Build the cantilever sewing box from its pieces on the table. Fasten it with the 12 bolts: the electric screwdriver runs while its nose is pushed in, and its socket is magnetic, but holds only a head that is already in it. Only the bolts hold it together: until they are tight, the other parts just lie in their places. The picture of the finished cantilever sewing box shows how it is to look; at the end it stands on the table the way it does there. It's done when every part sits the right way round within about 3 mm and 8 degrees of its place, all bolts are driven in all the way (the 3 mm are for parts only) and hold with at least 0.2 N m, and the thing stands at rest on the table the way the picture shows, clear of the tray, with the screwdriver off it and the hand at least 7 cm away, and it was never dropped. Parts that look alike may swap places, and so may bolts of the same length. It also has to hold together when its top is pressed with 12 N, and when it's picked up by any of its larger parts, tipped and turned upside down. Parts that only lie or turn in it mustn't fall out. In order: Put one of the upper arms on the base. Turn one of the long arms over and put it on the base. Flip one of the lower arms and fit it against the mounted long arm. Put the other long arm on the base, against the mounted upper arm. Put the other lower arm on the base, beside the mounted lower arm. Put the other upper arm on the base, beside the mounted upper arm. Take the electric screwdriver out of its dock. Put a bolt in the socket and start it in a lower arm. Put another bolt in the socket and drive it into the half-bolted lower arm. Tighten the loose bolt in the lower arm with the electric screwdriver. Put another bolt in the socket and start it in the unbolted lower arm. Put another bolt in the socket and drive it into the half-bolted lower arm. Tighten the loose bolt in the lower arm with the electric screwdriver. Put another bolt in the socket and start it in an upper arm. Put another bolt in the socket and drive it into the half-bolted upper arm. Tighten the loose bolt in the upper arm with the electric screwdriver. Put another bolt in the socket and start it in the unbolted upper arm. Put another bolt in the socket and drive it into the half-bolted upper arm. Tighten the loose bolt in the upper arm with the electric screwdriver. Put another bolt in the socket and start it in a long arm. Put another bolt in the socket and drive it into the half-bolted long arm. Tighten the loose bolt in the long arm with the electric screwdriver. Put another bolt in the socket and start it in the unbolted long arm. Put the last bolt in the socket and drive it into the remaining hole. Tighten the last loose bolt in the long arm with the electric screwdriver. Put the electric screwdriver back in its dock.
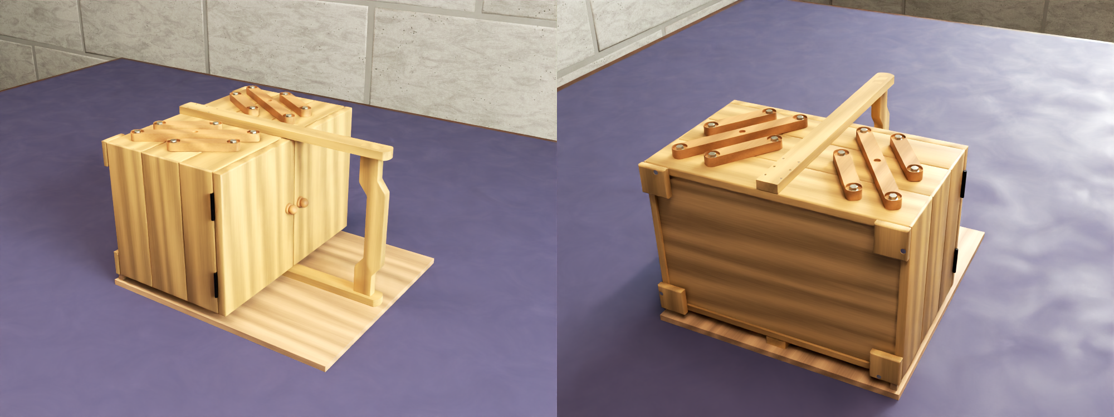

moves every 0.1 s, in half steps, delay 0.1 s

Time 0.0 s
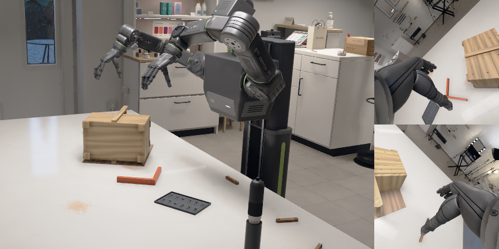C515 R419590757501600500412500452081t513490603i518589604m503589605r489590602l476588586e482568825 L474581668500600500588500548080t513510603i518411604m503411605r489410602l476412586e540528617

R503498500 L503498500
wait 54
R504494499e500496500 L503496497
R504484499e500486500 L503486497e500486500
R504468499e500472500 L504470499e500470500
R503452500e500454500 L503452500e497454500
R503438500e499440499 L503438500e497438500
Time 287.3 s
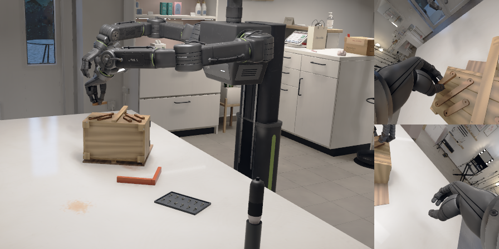C515 R398591767500600500422500437017t512525605i520553605m505554605r492534556l483533550e463543841 L417604699500600500579500439008t513473604i520453606m505452605r492464547l482465543e502553652

hold
Lt500487496
hold
hold
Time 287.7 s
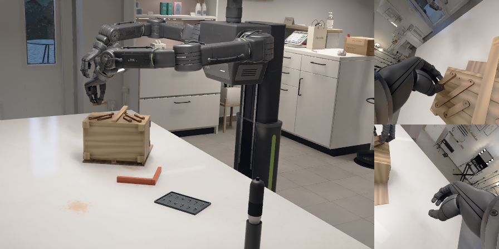C515 R398592768500600500422500437017t512525605i520553605m505554605r492534556l483533550e463543841 L417605699500600499579500439007t512473604i520453606m505452605r492464547l482465543e502553653

hold
Lt501488496
hold
hold
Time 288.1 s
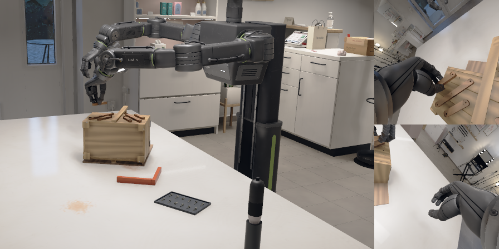C515 R398591768500600500422500437017t512525605i520553605m505554605r492534556l483533550e463543841 L417605699500600499579500439008t512473604i520453606m505452605r492464547l482465543e502553653

Lt502487496
hold
L503500500
L503508500
R503498500 L501516501
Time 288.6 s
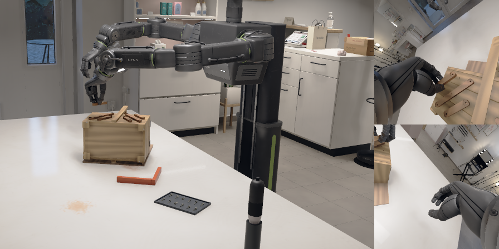C515 R398591768500600500422500437017t512525605i520553605m505554605r492534556l483533550e463543841 L417605699500600499579500439008t513473604i520453606m505452605r492464547l482465543e502553653

L500524503i498508497
L501528504
R503498500 L503526503
L503518500
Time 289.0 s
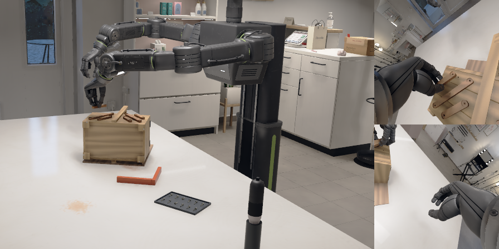C515 R398591768500600500422500437017t512525605i520553605m505554605r492534556l483533550e463543841 L416609700500600500579500439008t513473604i520453606m505452605r492464547l482465543e501556654

L503510500
hold
hold
hold
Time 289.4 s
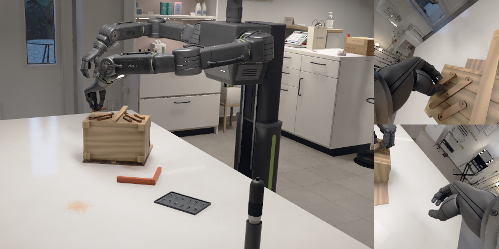C515 R398591768500600500422500437017t512525605i520553605m505554605r492534556l483533550e463543841 L416611700500600500579500439008t513473604i519453606m505452605r492464547l482465543e501557654

Lm500505498
hold
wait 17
L503500500
L501502501
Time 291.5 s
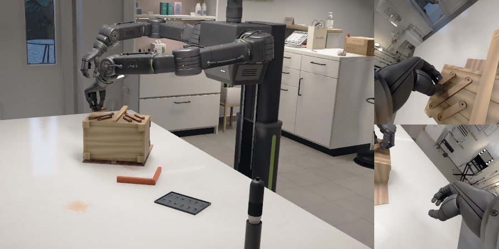C515 R398591768500600500422500437017t512525605i520553605m505554605r492534556l483533550e463543841 L416611700500600499579500439008t513473604i519453606m505452605r492464547l482465543e501557654

L501504501
L500504503500498500500
L500506503
L500508503
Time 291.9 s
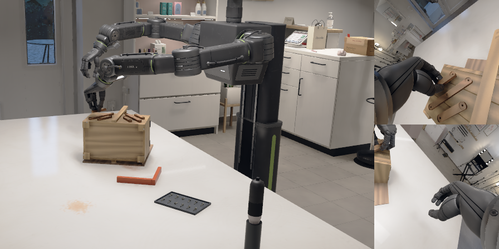C515 R398591768500600500422500437017t512525605i520553605m505554605r492534556l483533550e463543841 L416612700500600499580500440008t513473604i519453606m505452605r492464547l482465543e501557655

L501512501
L500514500
L501512499
L503510500
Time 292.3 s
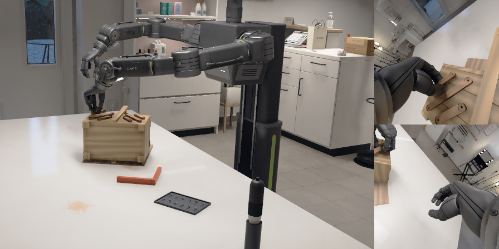C515 R398591768500600500422500437017t512525605i520553605m505554605r492534556l483533550e463543841 L415614700500600499580500440008t513473604i519453606m505452605r492464547l482465543e501559656

hold
hold
hold
hold
Li499507497
